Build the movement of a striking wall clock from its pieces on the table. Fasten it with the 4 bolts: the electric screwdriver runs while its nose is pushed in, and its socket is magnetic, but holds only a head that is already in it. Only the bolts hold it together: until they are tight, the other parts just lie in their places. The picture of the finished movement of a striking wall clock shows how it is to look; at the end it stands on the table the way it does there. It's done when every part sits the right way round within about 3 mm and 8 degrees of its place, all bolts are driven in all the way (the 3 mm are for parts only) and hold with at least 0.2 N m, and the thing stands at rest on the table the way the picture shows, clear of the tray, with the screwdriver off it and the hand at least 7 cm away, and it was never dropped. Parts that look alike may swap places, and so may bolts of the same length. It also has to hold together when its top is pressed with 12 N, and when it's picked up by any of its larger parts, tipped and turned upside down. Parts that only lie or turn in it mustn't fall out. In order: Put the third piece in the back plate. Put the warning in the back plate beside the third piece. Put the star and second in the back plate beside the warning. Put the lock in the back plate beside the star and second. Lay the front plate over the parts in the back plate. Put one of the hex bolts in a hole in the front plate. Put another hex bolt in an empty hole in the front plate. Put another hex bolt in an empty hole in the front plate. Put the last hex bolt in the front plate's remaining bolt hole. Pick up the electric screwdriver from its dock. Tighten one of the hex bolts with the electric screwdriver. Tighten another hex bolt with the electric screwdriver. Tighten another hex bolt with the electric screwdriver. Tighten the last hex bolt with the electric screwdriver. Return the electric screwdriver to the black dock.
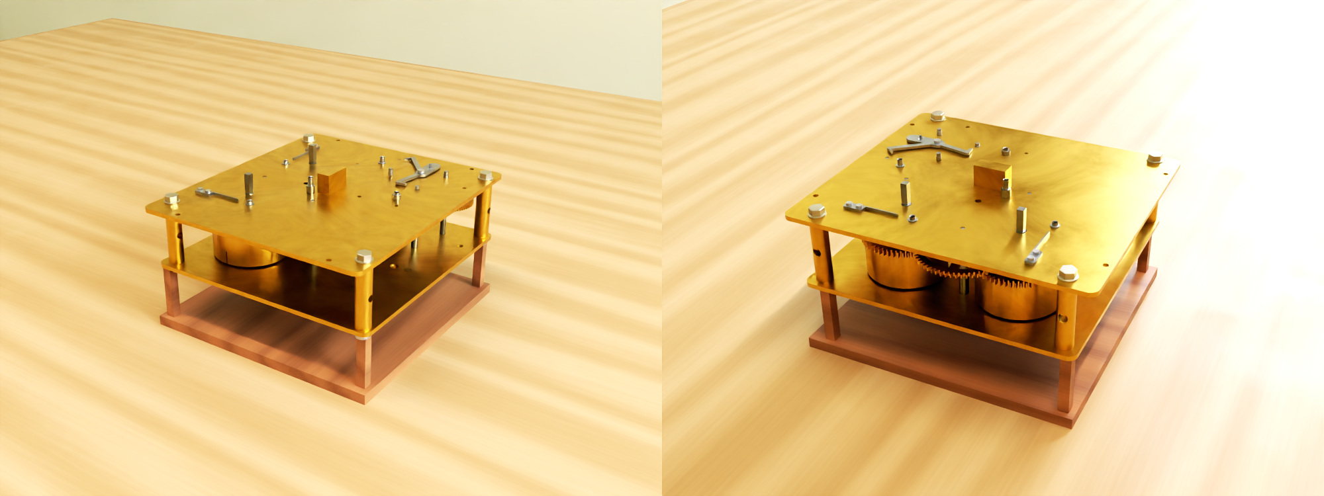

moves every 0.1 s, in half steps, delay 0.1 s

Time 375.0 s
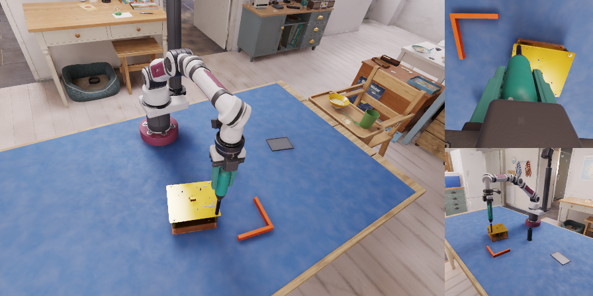C545 R515644358500600500404500473036

R500502500
R500502500
R500504500
R500506500
R500508500
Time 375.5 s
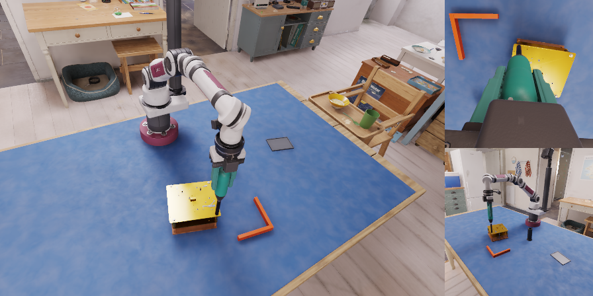C545 R515644358500600500404500473036

hold
R500506500
hold
R500506500
hold
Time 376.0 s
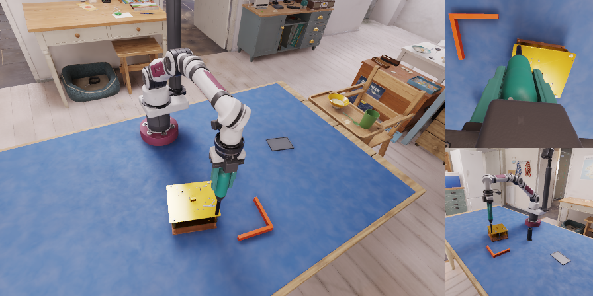C545 R515645358500600500404500473036

R500506500
hold
R500506500
hold
R500506500
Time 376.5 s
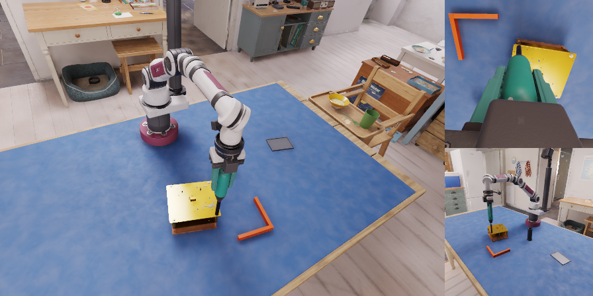C545 R515645358500600500404500473036

hold
R500506500
R500508500
hold
hold
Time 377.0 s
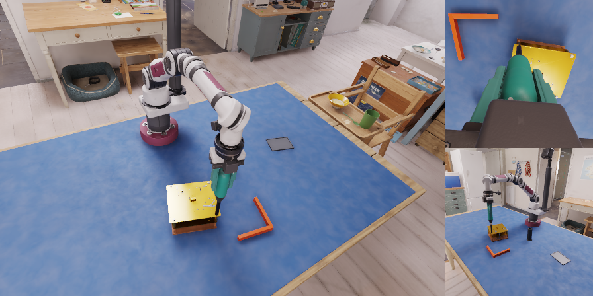C545 R515645358500600500404500473036

hold
hold
R500506500
R500508500
hold
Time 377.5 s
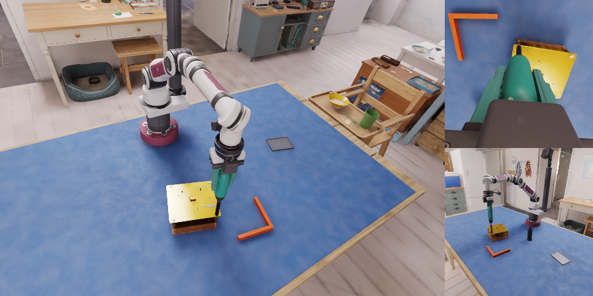C545 R515646358500600500404500473036

hold
hold
hold
R500508500
hold
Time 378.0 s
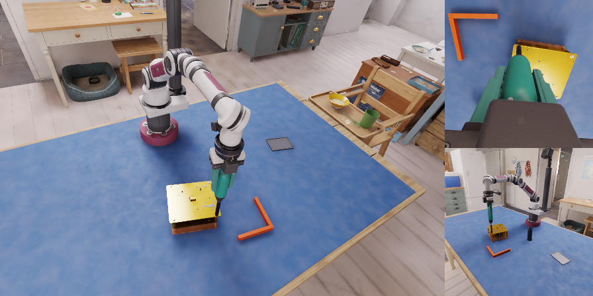C545 R515646358500600500404500472036

hold
hold
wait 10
R500504500
R500500500
R500496500
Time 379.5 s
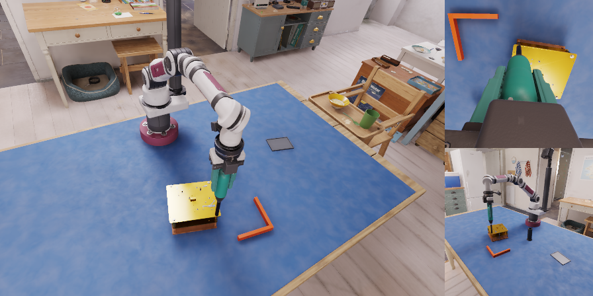C545 R515646358500600500404500472036

R498488501
R496478499
R477466495
R447464488
R423470484
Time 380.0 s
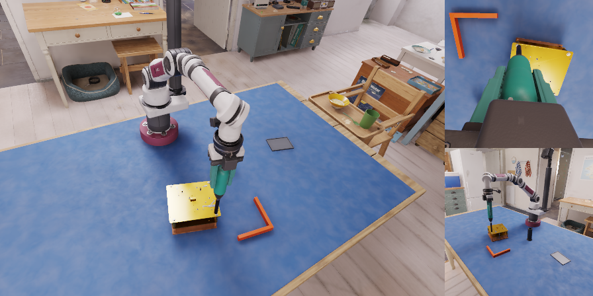C545 R513641357500600500404500473036

R410480482
R407492481
R406504479
R425514483
R450520489
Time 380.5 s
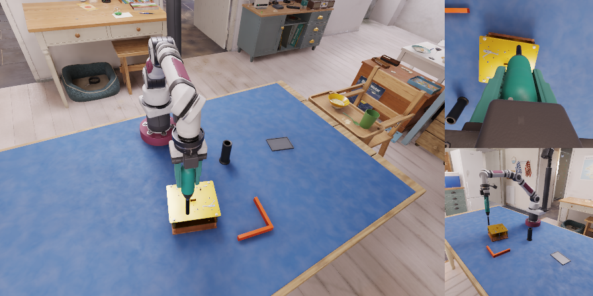C545 R487638352500600500404501473036

R475518494
R491512497
R498506501
R500502500
hold
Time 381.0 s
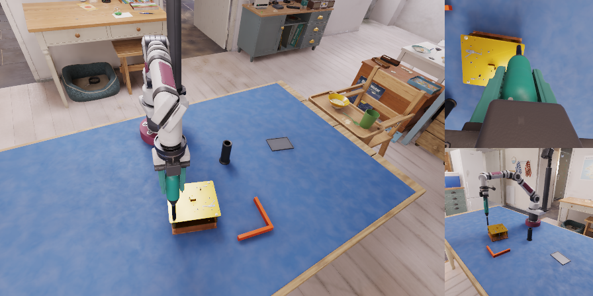C545 R482642351500600500404500473036

hold
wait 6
R498500501
R498502501
R500504500
R500506500
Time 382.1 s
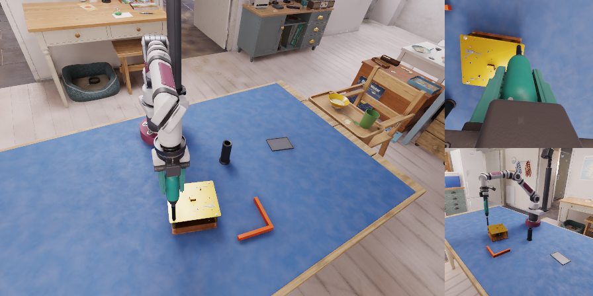C545 R482643351500600500404500473036

R500504500
R500506500
R500508500
R500508500
R500510500
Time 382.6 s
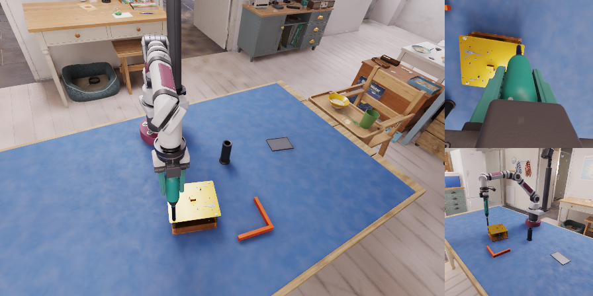C545 R482644351500600500404500473036

R500510500
R500510500
hold
hold
hold
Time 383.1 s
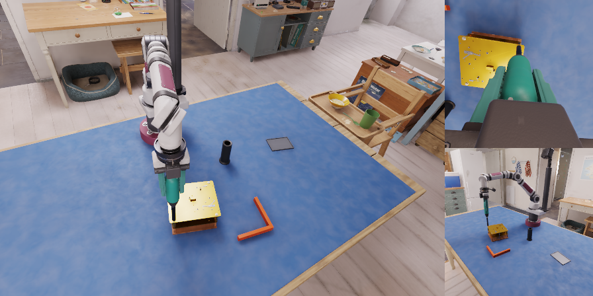C545 R482645350500600500404500473036

R500508500
hold
R500508500
R500508500
hold
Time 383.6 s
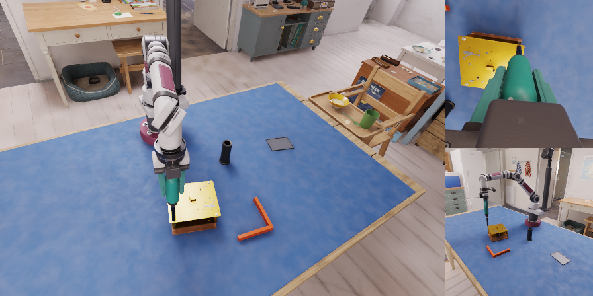C545 R482645350500600500404500473036

R500508500
hold
R500510500
hold
hold
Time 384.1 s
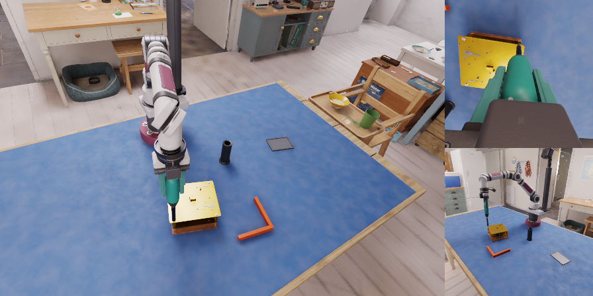C545 R482645350500600500404500473036

hold
R500510500
hold
hold
R500510500
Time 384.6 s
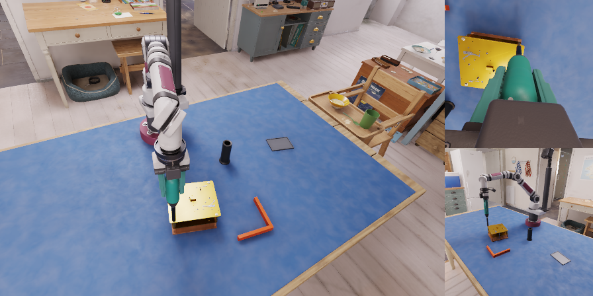C545 R482645350500600500404500473036

hold
hold
R500510500
hold
R500506500
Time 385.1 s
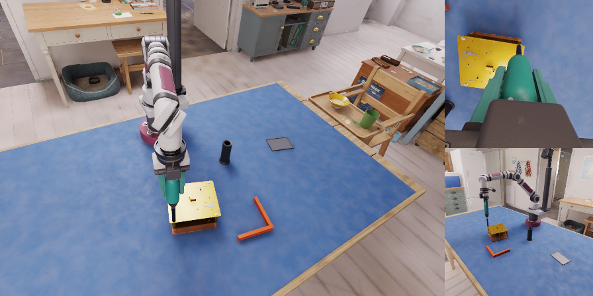C545 R482646350500600500404500472036

R500508500
hold
hold
hold
hold
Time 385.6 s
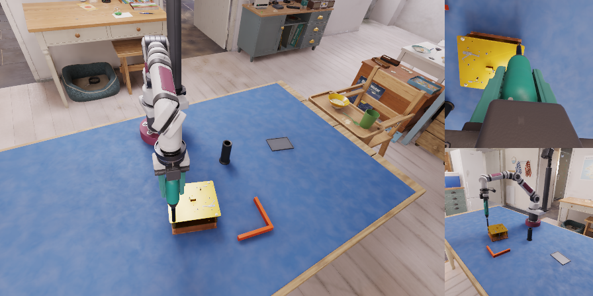C545 R482646350500600500404500473036

hold
hold
hold
hold
hold
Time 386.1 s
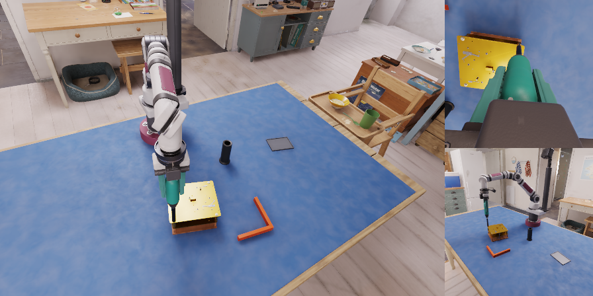C545 R482646350500600500404500473036

hold
R500504500
R500500500
R500494500
R499488503
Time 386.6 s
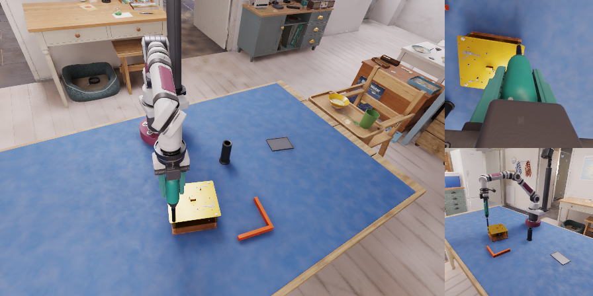C545 R482645350500600500404500473036

R498476511
R494464527
R487470561
R481478593501498502500
R479488606
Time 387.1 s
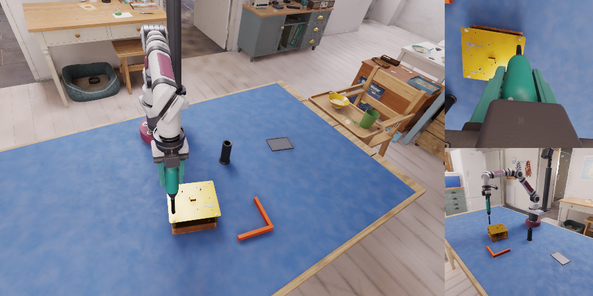C545 R480640360500600499404500472036

R478498604
R481506582504502501500
R489514556
R495514529
R499510509
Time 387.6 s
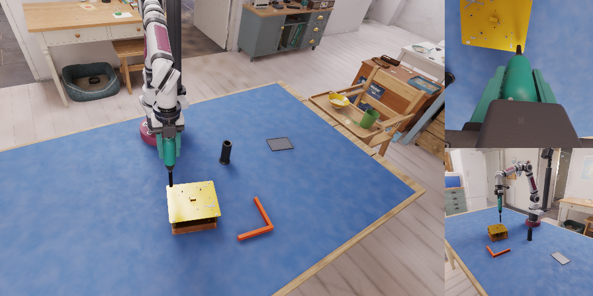C545 R476641381500600500404499473036

hold
R500500500
hold
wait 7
R500500500
R500504500
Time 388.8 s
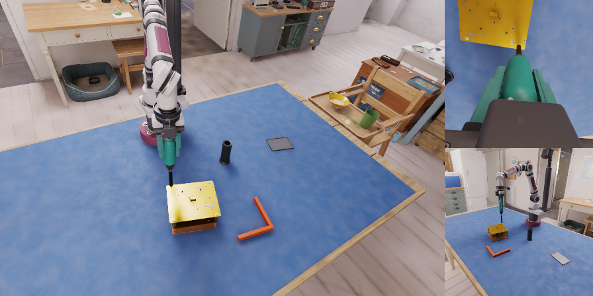C545 R476643382499600500404500473036

R500504500
R500502500
R500506500
R500508500
R500508500
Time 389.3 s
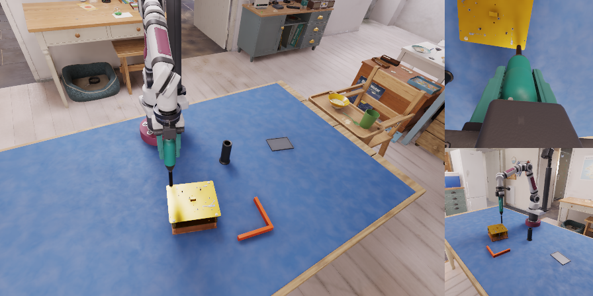C545 R475644382499600501404499473036

R500508500
R500508500
hold
R500506500
hold
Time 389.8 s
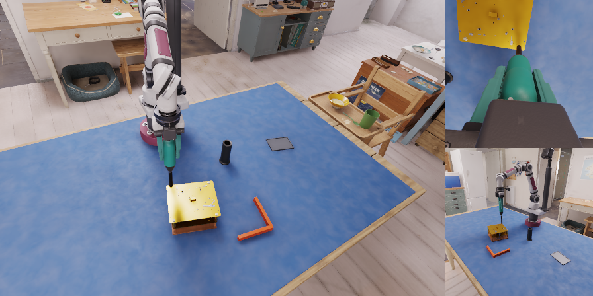C545 R476645382499600501404499473036

hold
R498506501
hold
hold
hold
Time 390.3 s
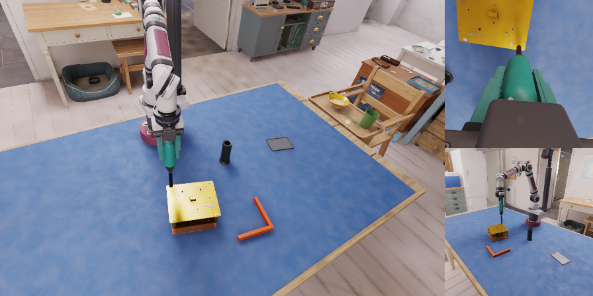C545 R475645382500600501404500473036

R500506500
hold
hold
hold
R500506500
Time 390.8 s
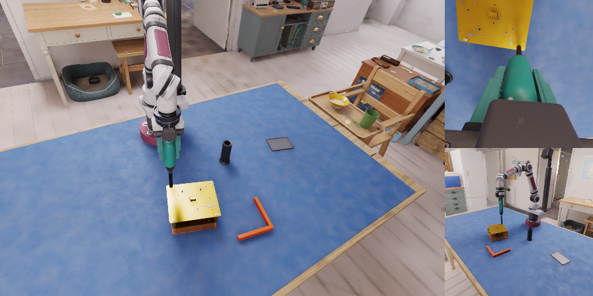C545 R475645382500600501404500473036

hold
hold
hold
R500506500
hold
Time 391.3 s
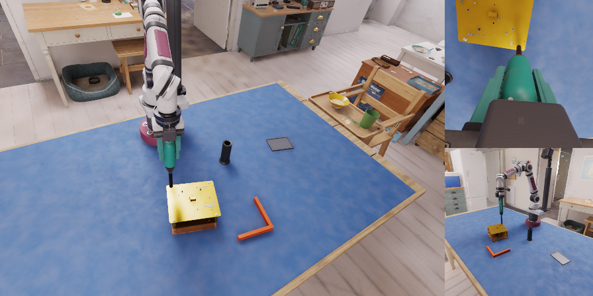C545 R475645382499600501404500473036

hold
R500506500
hold
hold
R500506500
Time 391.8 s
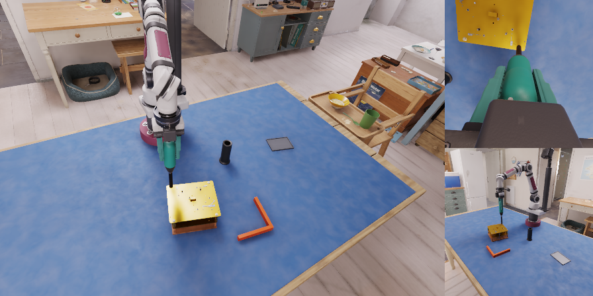C545 R475646382499600501404500473036

hold
R500506500
hold
R500506500
hold
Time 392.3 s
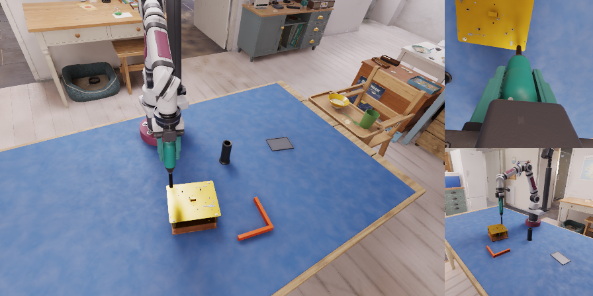C545 R475646382499600501404500473036

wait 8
R500504500
R500500500
R500494500
R500490500
R500480500
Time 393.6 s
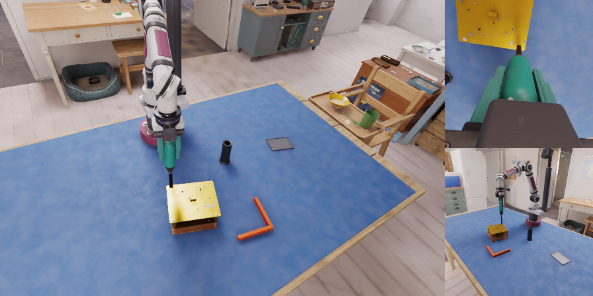C545 R475645382499600501404500473036

R503466503
R517466520
R534474539
R551480557
R562482570
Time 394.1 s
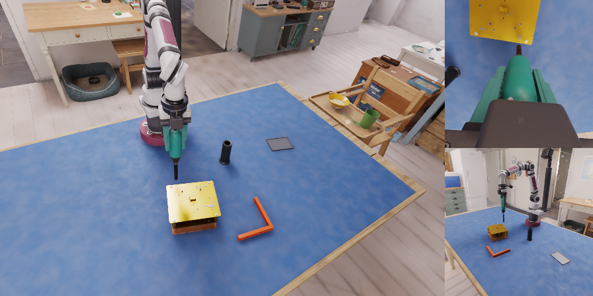C545 R481638388499600500404499473036

R568482576
R569480578
R568480576
R570480576
R570480576
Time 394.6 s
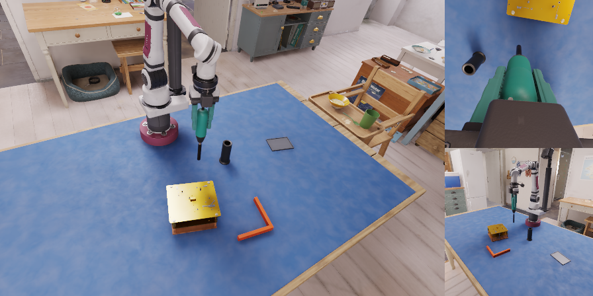C545 R500633409498600500404498473036

R569482578
R569488578
R568496576501502497500
R563508567
R554520560
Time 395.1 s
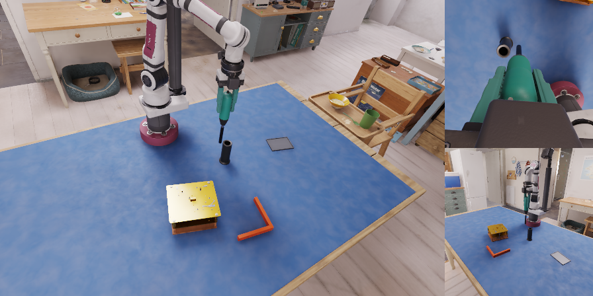C545 R519631429499600499404498473036

R534526537
R513526513
R503516501
hold
hold
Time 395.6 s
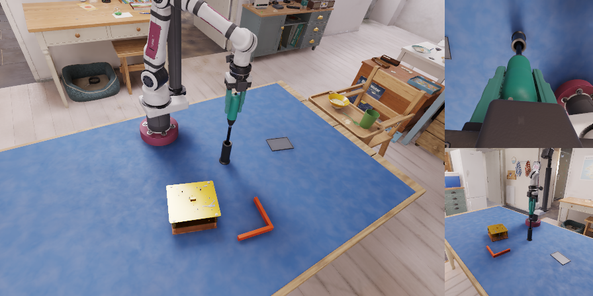C545 R525637435499600500404500474036

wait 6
R502504499
R502514499
R500528500
R500540500
R500546500
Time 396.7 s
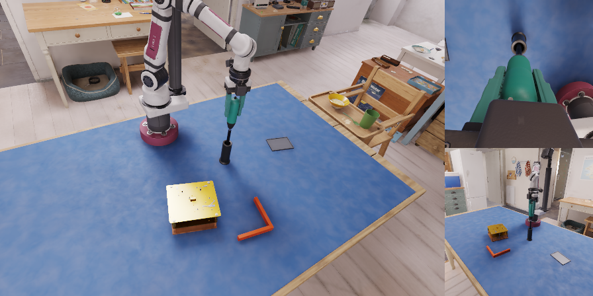C545 R525642435499600500404499474036

R500546500
R500538500
R500530500
R500526500
R500522500
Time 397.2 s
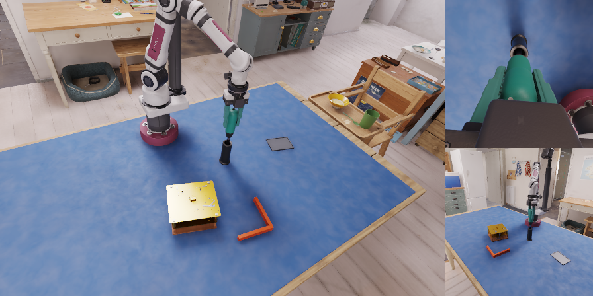C545 R525653435499600500404499474036

R500518500
R500516500
R500514500
R500510500
R500510500
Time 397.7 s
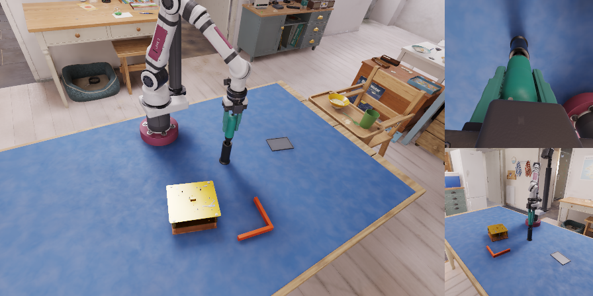C545 R525659435499600500404499474036

R500512500
R500512500
R500510500
R500506500
R500504500
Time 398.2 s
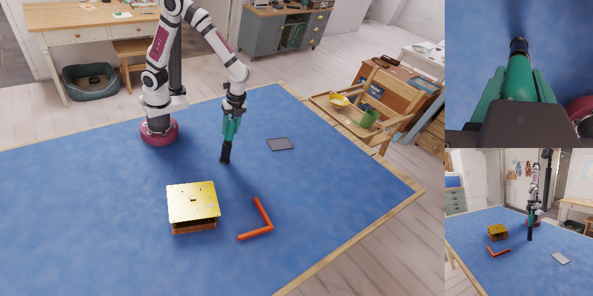C545 R525662435499600500404499474036

hold
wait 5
R500500500
hold
R500502500
R502504499500500500520
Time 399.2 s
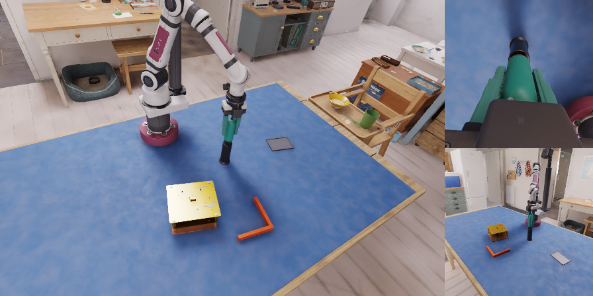C545 R525663435499600500404499474036

hold
hold
hold
R498496501
R498486501
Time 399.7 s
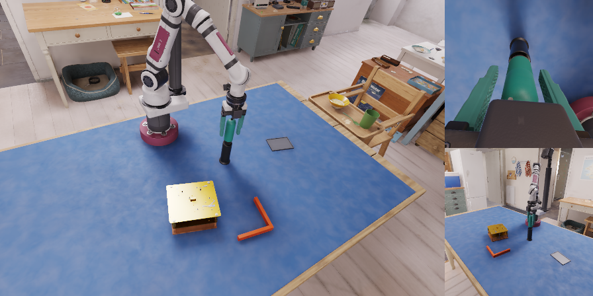C545 R525664435499600500404499474056

R500470500
R502448499
R500436500
R498432501
R498438501
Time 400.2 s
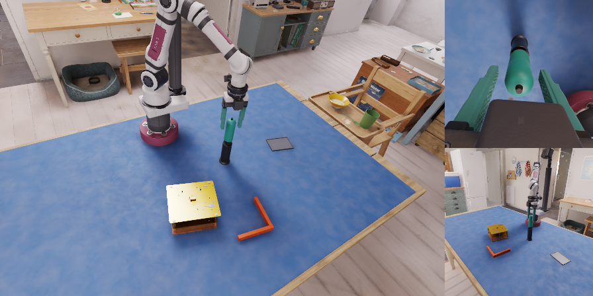C545 R525653435500600500404500474056

R500454500
R500474500
R500490500
hold
hold
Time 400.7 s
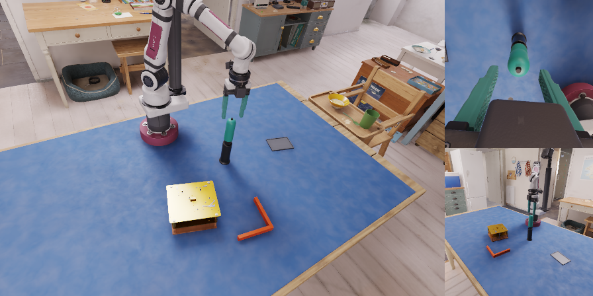C545 R525642435499600500404500474056

hold
hold
hold
hold
hold
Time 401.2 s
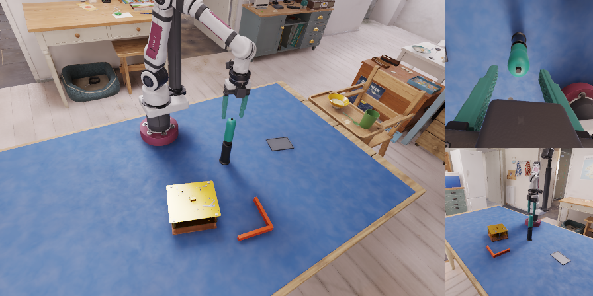C545 R525642435499600500404499474056

hold
hold
hold
hold
hold
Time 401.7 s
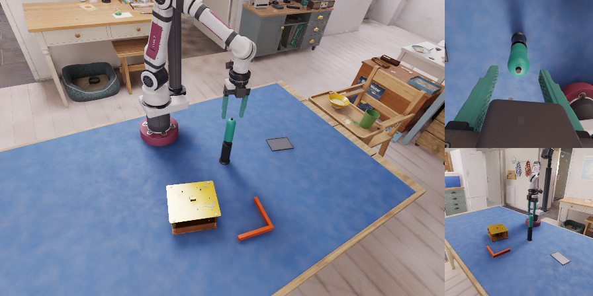C545 R525642435499600500404499474056

done
